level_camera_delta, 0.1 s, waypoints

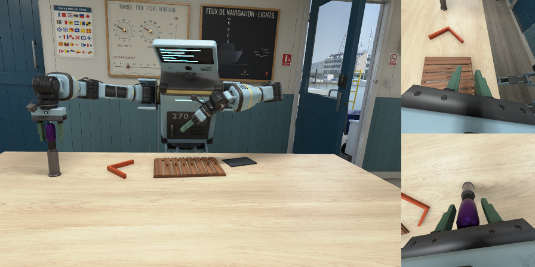R -583 278 988, 0 100 0, -100 0 -10, 58. L -68 258 1168, -74 67 6, 8 0 100, 30. Base. Camera 1194, 1 23 97, 100 -4 0

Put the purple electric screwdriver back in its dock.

R500470501500500500500 L500500500500500500500 B500500500
